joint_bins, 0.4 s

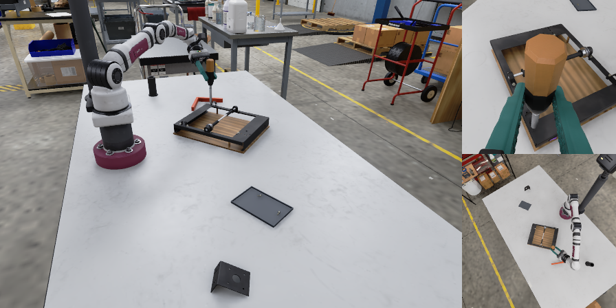R joints -52 71 36 -98 141 -108, 399 252 173, 19 -81 -56, -97 -23 0, 30. Camera 53 -998 575, 29 81 -52, 94 -33 1

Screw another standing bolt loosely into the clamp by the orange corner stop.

128 129 128 129 126 130 4
